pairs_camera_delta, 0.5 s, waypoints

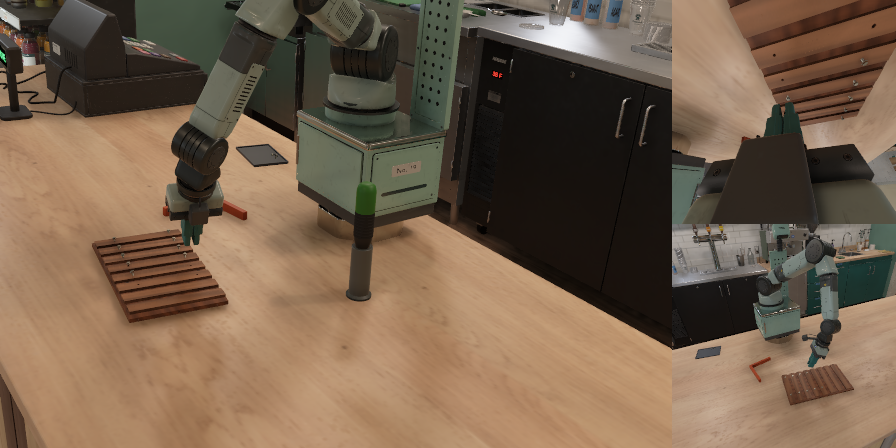R -274 23 1519, -20 68 70, -93 11 -36, 6. Camera 736, 6 -91 -41

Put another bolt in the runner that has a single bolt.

position x=+11 y=+38 z=-25 rotation rx=+3.9 ry=-4.5 rz=-0.1 grip=-6
